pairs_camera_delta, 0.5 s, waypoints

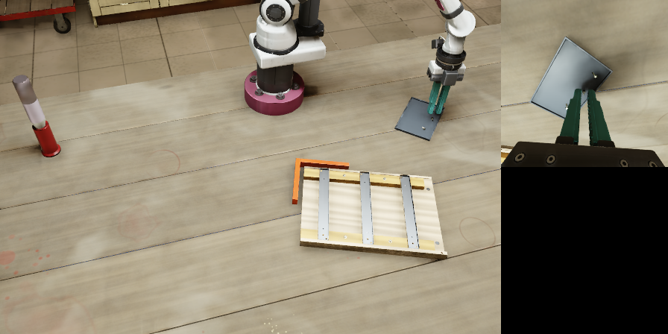R 499 -157 1321, 0 75 66, 100 0 -1, 10. Camera 1668, 0 -67 -74

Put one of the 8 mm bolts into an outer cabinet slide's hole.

position x=-1 y=+14 z=+16
